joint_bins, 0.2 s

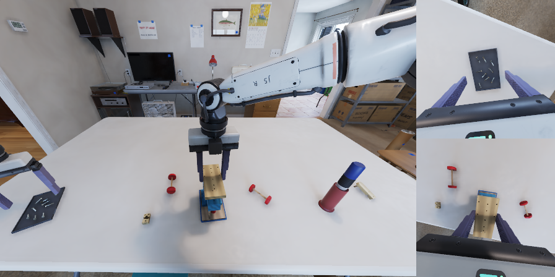R joints 127 4 -127 82 -44 69 50, 469 -13 151, -1 0 -100, 11 -99 0, 60. L joints 82 71 -80 58 86 -91 14, 457 615 59, 0 0 -100, -46 89 -1, 114. Torso joints 264. Base. Camera 159 0 494, 84 0 -54, 0 -100 0

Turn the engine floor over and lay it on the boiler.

124 127 125 132 123 119 131 98 128 128 128 128 128 128 128 227 128 128 128 128
